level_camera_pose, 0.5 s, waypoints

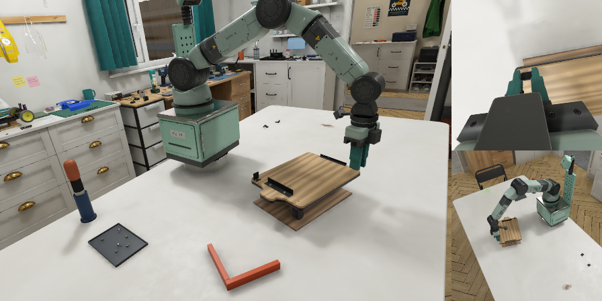R 358 397 719, 0 100 0, -81 0 -58, 19. Camera 517, -3 41 91, 100 8 0
R590599430500600500419500442019

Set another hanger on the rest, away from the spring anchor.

R587603433500600500419500442000
